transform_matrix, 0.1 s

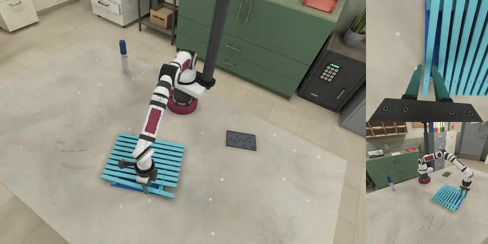R 509 166 39, -1 3 -100, -95 -33 0, 26. Camera 809 436 902, -59 -30 -75, -54 84 9
matrix: 0.326 -0.945 -0.011 0.509 -0.945 -0.326 0.033 0.166 -0.035 0.000 -0.999 0.039; gripper: 0.026

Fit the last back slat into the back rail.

matrix: 0.350 -0.937 -0.012 0.522 -0.936 -0.350 0.033 0.170 -0.035 0.000 -0.999 0.042
